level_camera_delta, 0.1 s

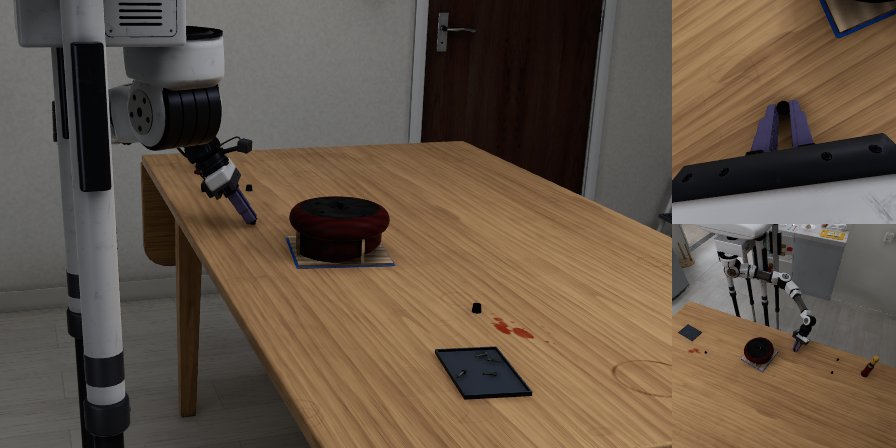R -166 566 1897, 56 83 0, -1 1 -100, 15. Base. Camera 1347, 1 29 96, 100 -3 0

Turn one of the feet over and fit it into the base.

R501498499500500518495 B500500500
